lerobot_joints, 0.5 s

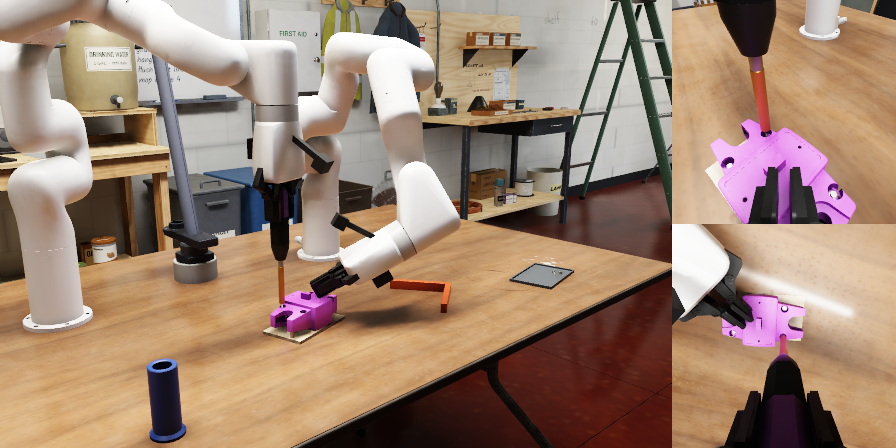R joints 41 -3 2 119 0 65 24, 391 -25 237, 0 -1 -100, 33 -94 1, 32. L joints 3 28 9 121 58 72 -149, 416 57 77, -45 -77 -46, -86 51 -1, 8. Camera 1303 -649 472, -75 62 -24, 64 77 -2
{"right_j1.pos": 40.5, "right_j2.pos": -3.5, "right_j3.pos": 2.2, "right_j4.pos": 119.3, "right_j5.pos": -0.1, "right_j6.pos": 64.6, "right_j7.pos": 23.6, "right_grip.pos": 36, "left_j1.pos": 3.4, "left_j2.pos": 28.2, "left_j3.pos": 9.4, "left_j4.pos": 121.4, "left_j5.pos": 58.1, "left_j6.pos": 72.0, "left_j7.pos": -148.5, "left_grip.pos": 9}

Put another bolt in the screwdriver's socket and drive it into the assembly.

{"right_j1.pos": 40.5, "right_j2.pos": -3.4, "right_j3.pos": 2.3, "right_j4.pos": 119.8, "right_j5.pos": -0.1, "right_j6.pos": 64.1, "right_j7.pos": 23.7, "right_grip.pos": 0, "left_j1.pos": 3.7, "left_j2.pos": 28.6, "left_j3.pos": 9.3, "left_j4.pos": 121.9, "left_j5.pos": 58.0, "left_j6.pos": 71.1, "left_j7.pos": -148.5, "left_grip.pos": 10}
